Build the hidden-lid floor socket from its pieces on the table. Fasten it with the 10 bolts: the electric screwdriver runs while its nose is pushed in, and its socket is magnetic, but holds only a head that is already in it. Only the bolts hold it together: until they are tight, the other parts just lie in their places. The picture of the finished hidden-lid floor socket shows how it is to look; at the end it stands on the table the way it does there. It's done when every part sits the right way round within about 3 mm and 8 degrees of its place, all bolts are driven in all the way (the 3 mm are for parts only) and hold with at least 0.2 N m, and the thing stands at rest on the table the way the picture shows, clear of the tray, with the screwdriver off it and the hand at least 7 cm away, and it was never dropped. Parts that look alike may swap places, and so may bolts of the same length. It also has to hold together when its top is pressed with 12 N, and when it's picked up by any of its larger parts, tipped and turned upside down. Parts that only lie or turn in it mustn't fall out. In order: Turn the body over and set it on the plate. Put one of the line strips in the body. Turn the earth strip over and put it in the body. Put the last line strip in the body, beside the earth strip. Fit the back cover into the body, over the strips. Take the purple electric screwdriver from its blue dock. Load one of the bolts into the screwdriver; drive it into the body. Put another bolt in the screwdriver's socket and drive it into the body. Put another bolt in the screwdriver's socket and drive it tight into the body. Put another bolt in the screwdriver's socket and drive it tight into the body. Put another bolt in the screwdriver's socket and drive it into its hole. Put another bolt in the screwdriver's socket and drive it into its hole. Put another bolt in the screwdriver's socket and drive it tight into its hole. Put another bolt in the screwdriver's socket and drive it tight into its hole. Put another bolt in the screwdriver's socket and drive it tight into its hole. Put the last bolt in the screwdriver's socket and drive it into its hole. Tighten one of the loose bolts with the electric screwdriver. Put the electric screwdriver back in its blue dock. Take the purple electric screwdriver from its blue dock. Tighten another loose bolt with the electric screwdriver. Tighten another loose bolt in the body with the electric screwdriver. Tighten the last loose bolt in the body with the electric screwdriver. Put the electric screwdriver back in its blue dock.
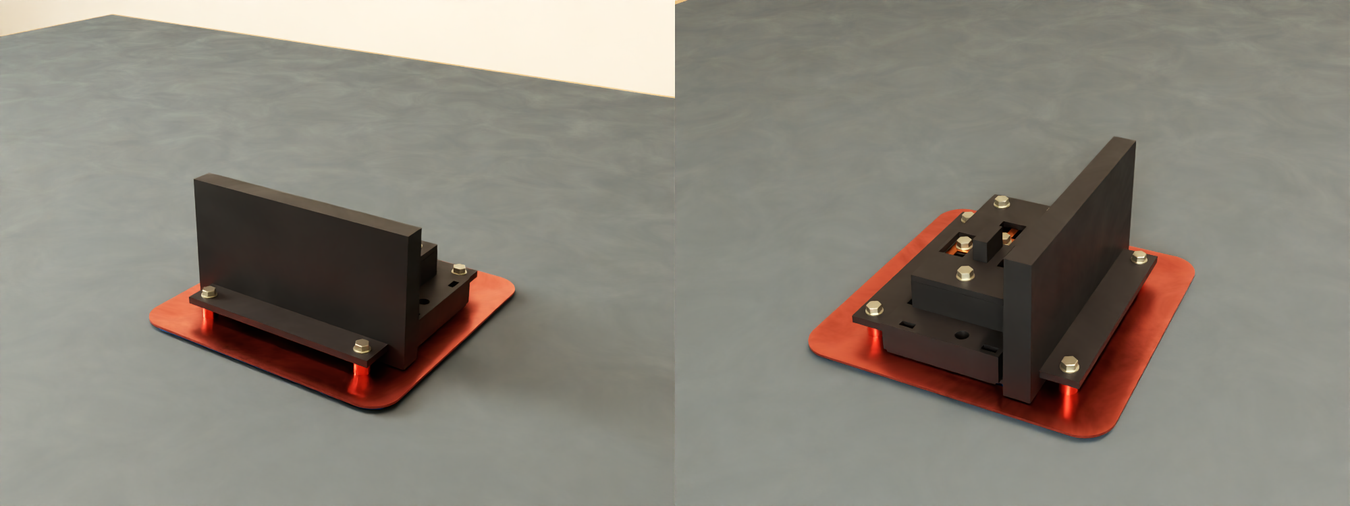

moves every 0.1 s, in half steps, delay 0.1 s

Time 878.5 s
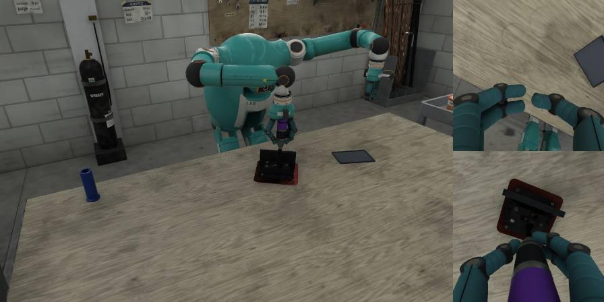C529 R544628503500600507598498520019t500481645i512514646m488520645e473571522 L657622586499600500441500419007t500513630i512489631m488488631e661567661

R500510500
R500502500
R500488500
R502464501
R508444502
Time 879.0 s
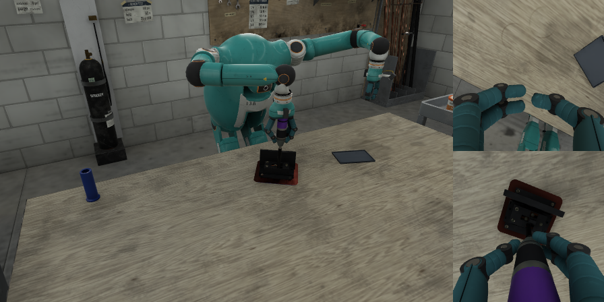C529 R544627503500600507598499520019t500481645i512514646m488521645e473571522 L657623586499600500441500419007t500513630i512489631m488488631e661567661

R519442506
R531462511
R535492511
R532516509
R518526505
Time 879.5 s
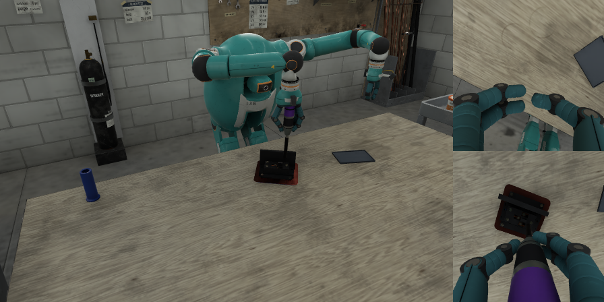C529 R551618505500600507598499521019t500481645i512514646m488521645e479566523 L657622586500600500441500419007t500513630i512489631m488488631e661567661

R508524502
R500516500e499502502
R499508502
hold
hold
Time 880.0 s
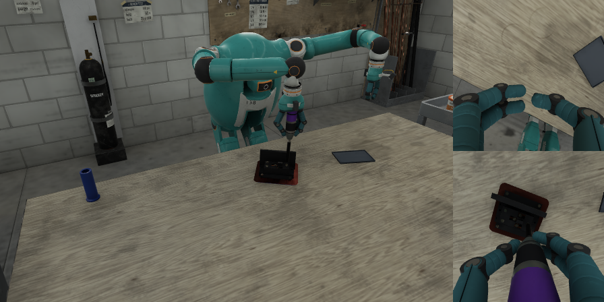C529 R553622506500600507598498520019t500481645i512514646m488521645e481568523 L657622586500600500441500419007t500513630i512489631m488488631e661566661

hold
hold
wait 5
R500500500
R498502499
R498502499500498500500
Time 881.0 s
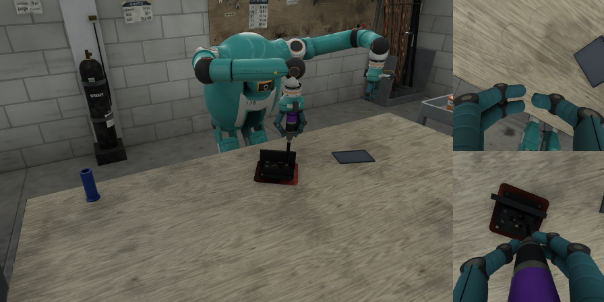C529 R553623506500600507598498520019t500481645i512514646m488521645e481569523 L657622586499600500441500419007t500513630i512489631m488488631e661566661

R499504497
R501504498
R500504500
R500504500498500499500
R500506500
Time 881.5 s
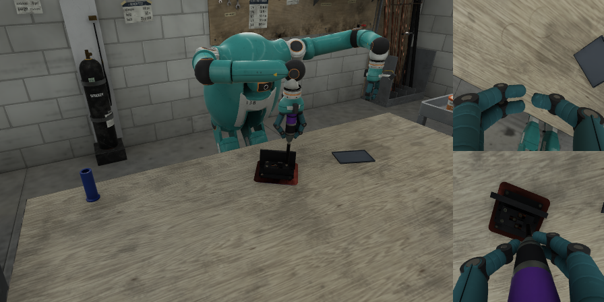C529 R553624506500600507598498521019t500481645i512514646m488521645e481569523 L657622586499600500441500419007t500513630i512489631m488488631e661566661

R500506500
R500506500
R500498500
hold
hold
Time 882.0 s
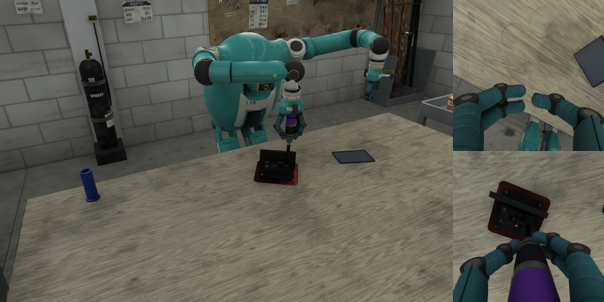C529 R553625506500600506598498521019t500481645i512514646m488521645e481570523 L657622586499600500441500419007t500513630i512489631m488488631e661566661

hold
hold
hold
R500500500
R500504500
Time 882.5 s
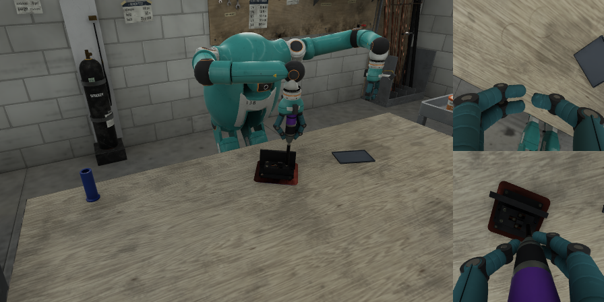C529 R553625506500600506598498521019t500481645i512514646m488521645e481570523 L657623586499600500441500419007t500513630i512489631m488488631e661566661

R500510500
R500512500
R500512500
hold
Ri500486493
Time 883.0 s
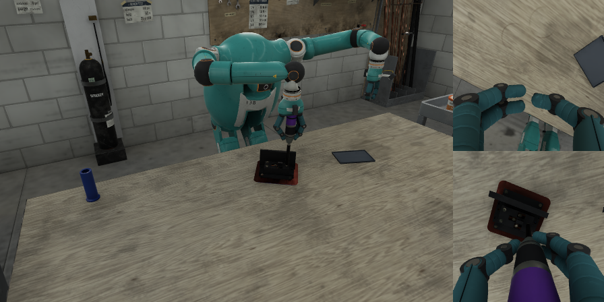C529 R553626505501600506598498521019t500481645i512513645m488520645e481570523 L657622586500600500441500419007t500513630i512489631m488488631e661566661

hold
hold
Re501526498
R499508497
R499510497
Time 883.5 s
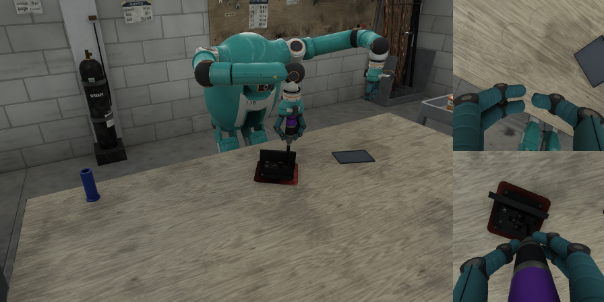C529 R553626506500600507598498521019t500481645i512514645m488520645e481572522 L657622586499600500441500419007t500513630i512489631m488488631e661566661

R501510498
hold
R499510497
R499510497
R499512497
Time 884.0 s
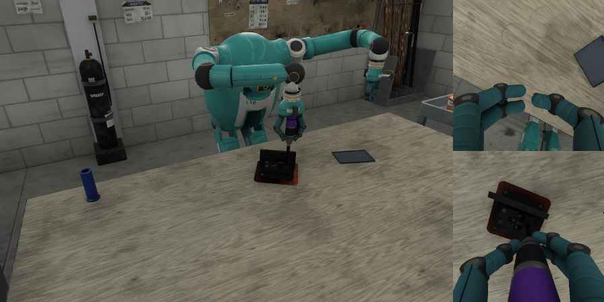C529 R553627506500600507598498521019t500481645i512513645m488520645e481574522 L657622586499600500441500419007t500513630i512489631m488488631e661566661

hold
hold
R499512497
Rm500471485
hold
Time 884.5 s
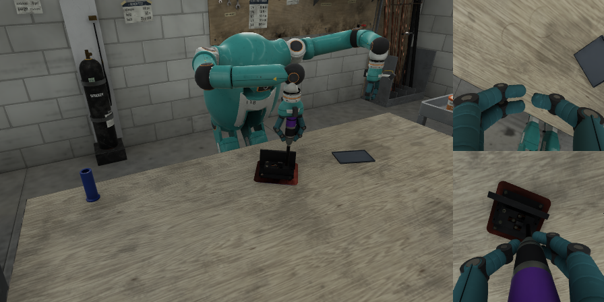C529 R553627506500600507598498521019t500481645i512513645m488520645e481574522 L657622586499600500441500419007t500513630i512489631m488488631e661566661

hold
R499512497
hold
hold
R501512498
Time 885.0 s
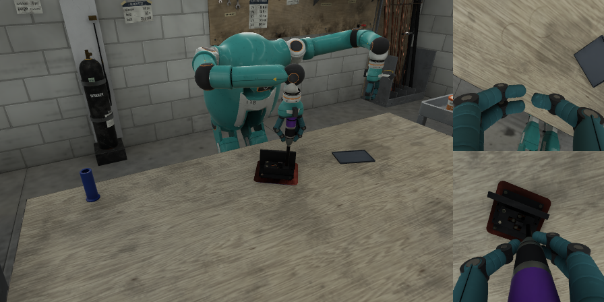C529 R553628506500600507598498521019t500481645i512513645m488520645e481574522 L657622586499600500441500419007t500513630i512489631m488488631e661566661

hold
R499512497
hold
hold
R499514497
